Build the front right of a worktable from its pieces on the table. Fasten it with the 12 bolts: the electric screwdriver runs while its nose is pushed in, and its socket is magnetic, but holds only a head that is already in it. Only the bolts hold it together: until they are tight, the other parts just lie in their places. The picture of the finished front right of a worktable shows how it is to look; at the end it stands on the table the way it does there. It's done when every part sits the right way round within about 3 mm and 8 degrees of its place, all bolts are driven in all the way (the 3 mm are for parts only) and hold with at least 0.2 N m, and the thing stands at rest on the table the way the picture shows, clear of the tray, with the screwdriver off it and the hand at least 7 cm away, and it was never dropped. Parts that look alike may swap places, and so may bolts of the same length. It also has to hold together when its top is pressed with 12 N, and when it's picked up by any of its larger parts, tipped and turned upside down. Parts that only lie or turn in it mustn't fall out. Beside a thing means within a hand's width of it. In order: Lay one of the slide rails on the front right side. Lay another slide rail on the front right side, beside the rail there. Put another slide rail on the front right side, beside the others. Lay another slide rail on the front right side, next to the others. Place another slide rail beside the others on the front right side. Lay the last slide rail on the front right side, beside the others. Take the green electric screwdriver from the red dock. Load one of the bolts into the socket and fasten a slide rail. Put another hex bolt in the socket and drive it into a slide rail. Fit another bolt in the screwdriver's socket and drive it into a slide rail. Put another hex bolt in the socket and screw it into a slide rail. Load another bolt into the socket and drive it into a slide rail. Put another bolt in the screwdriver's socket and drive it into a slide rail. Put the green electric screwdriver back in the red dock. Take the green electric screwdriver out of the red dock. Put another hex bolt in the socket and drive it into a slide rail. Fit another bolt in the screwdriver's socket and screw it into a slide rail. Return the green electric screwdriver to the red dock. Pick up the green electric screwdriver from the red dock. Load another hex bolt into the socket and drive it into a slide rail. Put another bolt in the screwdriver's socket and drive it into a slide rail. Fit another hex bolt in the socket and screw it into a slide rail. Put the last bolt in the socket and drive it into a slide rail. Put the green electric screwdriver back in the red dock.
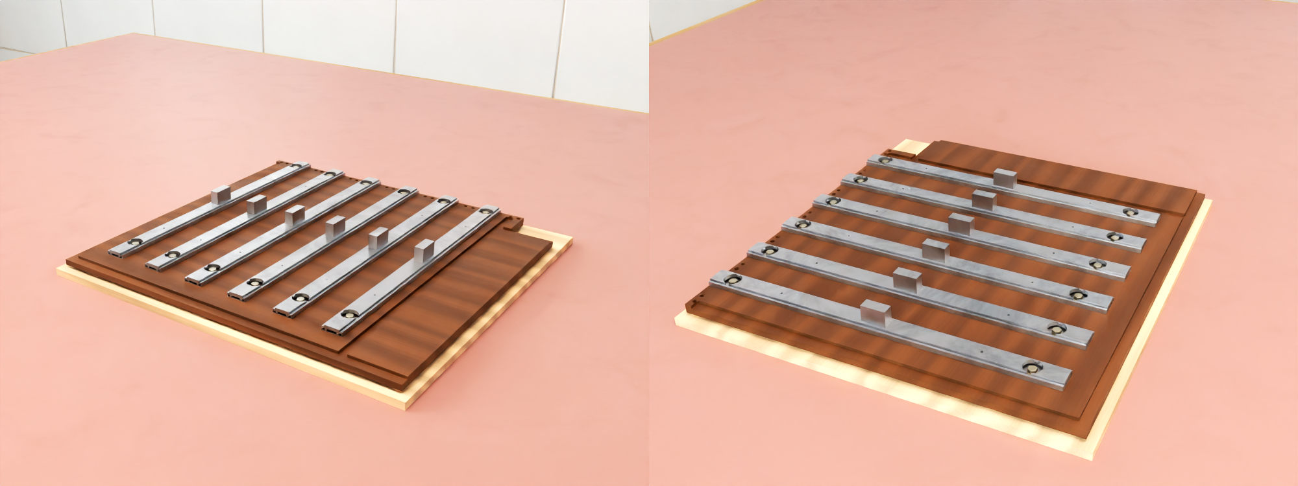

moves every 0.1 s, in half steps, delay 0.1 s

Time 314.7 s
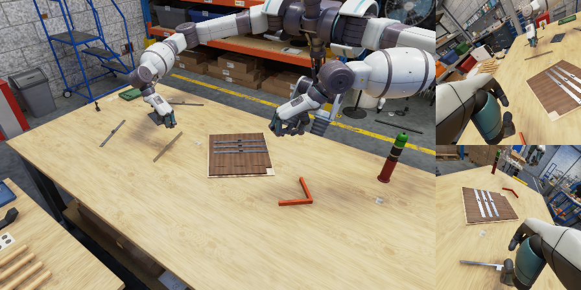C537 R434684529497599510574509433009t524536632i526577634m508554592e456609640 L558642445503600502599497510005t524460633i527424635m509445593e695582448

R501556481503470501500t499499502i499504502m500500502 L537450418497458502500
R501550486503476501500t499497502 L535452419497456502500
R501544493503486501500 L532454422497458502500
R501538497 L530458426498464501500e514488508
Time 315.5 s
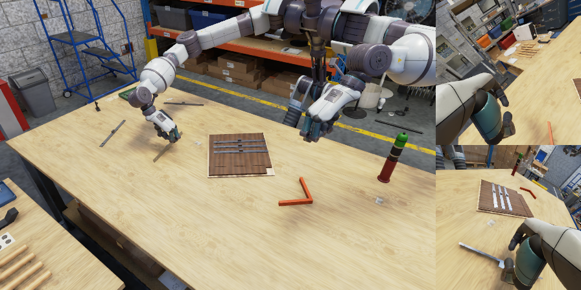C537 R434702525495599512586510450009t524537633i526580635m508554593e459616623 L571625416500600501581500558005t524460633i527424635m509445593e705579453

L500498500
R500500500 L500500500
hold
hold
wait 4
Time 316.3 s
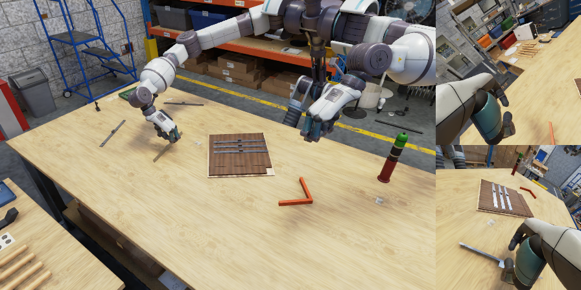C537 R434701525495599512586510450009t524537633i526580635m508554593e459617624 L571624416500600500582500558005t524460633i527424635m509445593e705579453

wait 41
R494508494498498497500
R486516487495498491500
R480526481493500488500
R477534479490500487500
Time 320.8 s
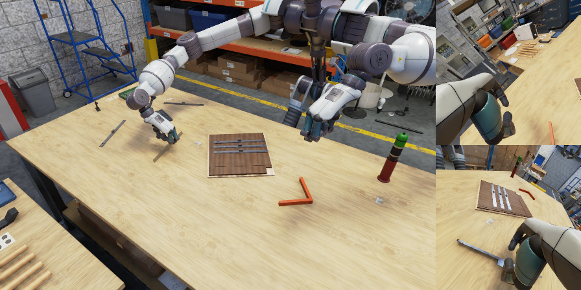C537 R432704524499600509587505451009t524537633i526580635m508554593e460618621 L571624416500600500582500558005t524460633i527424635m509445593e705579453

R484534484
R495526491498500497500
R503518496
R503516498
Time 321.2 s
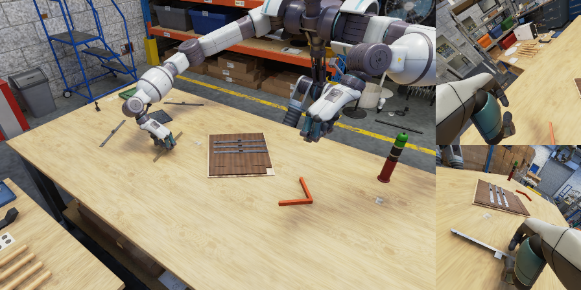C537 R430710520505600505587498451009t524537633i526580635m508554593e463623612 L571624416500600500582500558005t524460633i527424635m509445593e705579453

R505510497
R509502495
R509498495
R509496495
